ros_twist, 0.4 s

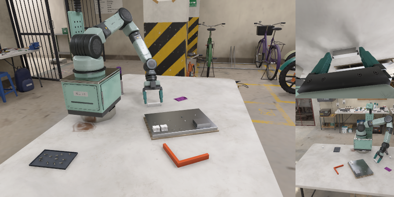R 274 190 787, 19 -44 -88, 91 41 -1, 88. Camera 550 -932 1271, -25 89 -37, 97 26 -2

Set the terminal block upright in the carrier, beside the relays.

twist: {linear: {x: 0.000, y: 0.000, z: -0.014}, angular: {x: 0.00, y: 0.00, z: 0.00}}
gripper: {position: 0.084}
